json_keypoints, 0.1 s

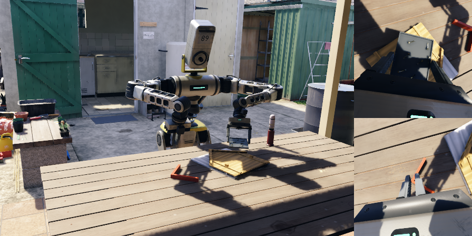R 445 -295 165, -35 0 -94, -1 100 1, 12. L 439 70 128, 48 -30 -82, -54 -84 0, 96. Base. Camera 1786 -891 666, -88 40 -25, 41 91 3
{"right": {"points": [486.4, -295.4, 277.2, 445.1, -311.1, 164.5, 444.7, -279.5, 164.7]}, "left": {"points": [381.2, 106.4, 226.4, 408.2, 21.1, 127.8, 470.3, 118.8, 128.2]}, "base": [0.0, 0.0, 0.000]}

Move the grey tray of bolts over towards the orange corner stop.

{"right": {"points": [485.9, -295.8, 277.4, 444.7, -311.4, 164.7, 444.3, -279.8, 164.9]}, "left": {"points": [377.5, 83.0, 235.8, 399.8, -1.2, 137.9, 464.6, 81.9, 137.9]}}
